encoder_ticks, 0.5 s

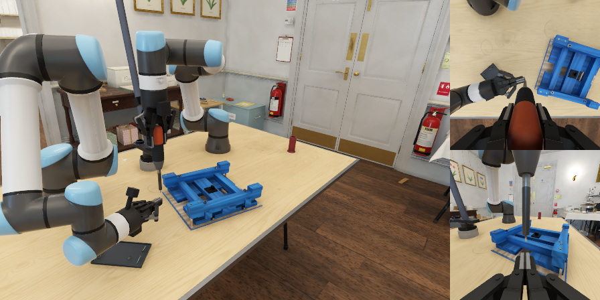R joints -27 25 120 63 42 5, 429 -255 108, -26 96 -8, 97 26 0, 0. L joints 51 36 45 81 91 51, 424 -233 327, 0 1 -100, 0 100 1, 36. Camera 1106 -685 624, -62 69 -38, 73 68 4
1741,2335,3416,2761,2527,2102,0,2625,2457,2561,2969,3078,2627,36

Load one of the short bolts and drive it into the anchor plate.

1721,2334,3378,2762,2584,2019,9,2618,2435,2554,2941,3078,2620,1
